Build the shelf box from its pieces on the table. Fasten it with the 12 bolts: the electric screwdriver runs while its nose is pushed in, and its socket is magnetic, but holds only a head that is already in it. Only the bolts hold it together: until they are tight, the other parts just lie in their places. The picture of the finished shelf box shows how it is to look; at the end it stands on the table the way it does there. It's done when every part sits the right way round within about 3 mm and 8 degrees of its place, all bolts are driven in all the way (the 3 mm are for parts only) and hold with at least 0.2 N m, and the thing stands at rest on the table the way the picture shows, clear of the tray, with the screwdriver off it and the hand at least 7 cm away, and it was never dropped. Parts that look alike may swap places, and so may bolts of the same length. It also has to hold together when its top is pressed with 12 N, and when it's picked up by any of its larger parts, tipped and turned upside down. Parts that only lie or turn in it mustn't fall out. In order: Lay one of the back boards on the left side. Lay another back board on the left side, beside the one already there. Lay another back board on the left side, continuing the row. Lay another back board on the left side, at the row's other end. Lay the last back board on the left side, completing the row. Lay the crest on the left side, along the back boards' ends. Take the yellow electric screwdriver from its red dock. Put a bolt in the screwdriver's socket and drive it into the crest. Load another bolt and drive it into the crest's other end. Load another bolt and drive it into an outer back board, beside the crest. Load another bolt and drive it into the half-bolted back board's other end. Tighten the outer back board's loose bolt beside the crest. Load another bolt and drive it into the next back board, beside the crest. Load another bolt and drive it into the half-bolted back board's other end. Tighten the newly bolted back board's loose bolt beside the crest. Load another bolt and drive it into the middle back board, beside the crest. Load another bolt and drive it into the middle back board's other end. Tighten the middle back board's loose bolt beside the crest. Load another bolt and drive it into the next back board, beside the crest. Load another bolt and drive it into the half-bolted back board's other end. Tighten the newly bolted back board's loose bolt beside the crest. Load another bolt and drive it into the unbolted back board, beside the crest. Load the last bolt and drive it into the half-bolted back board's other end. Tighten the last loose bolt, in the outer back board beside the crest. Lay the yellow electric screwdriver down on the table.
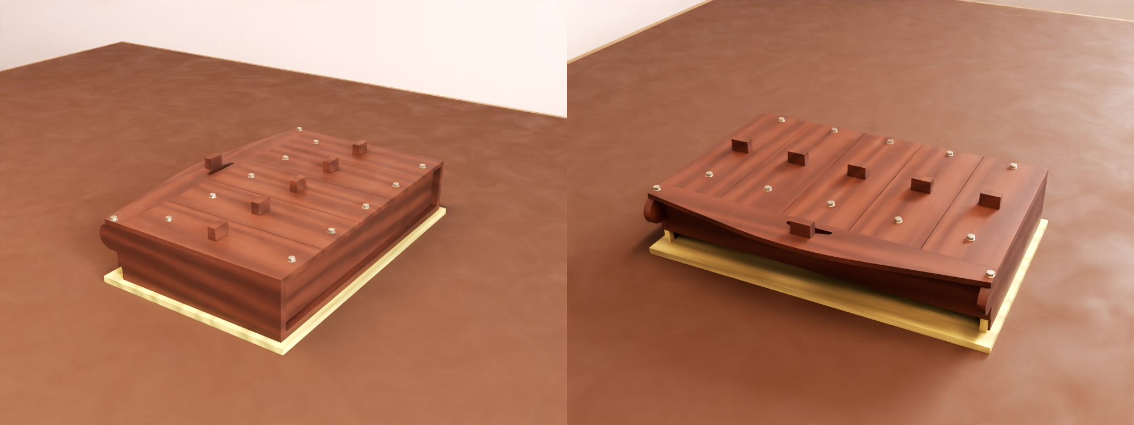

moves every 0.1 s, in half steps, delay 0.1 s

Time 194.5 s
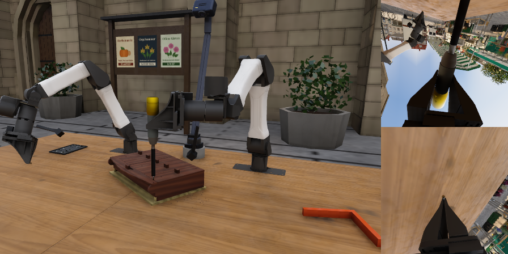C511 R355579482489587452516454413002 L470535434400499501499502400029

R592480372474476492500
R601478373476474491500
R612476377475472489500
R618474385477472488500
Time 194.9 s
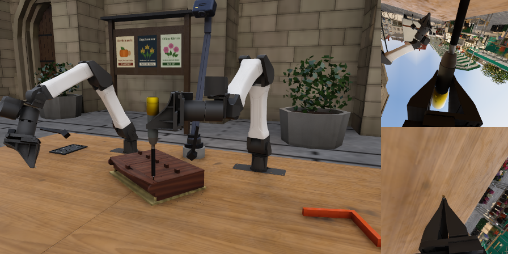C511 R369577467498583444526447420002 L470535434400499501499502400029

R624474393477472486500
R631474401478472485500
R636474407479472483500
R641474412479470483500
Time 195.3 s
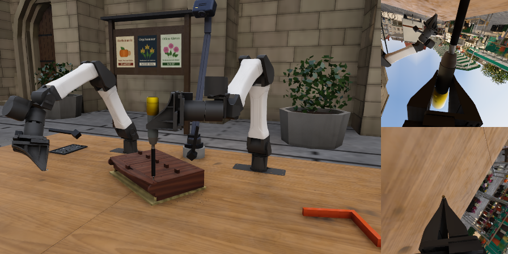C511 R387574453511578439535439429002 L470535434400499501499502400029

R646472419481470482500
R649472426481470482500
R653472435483470481500
R659472443485468480500
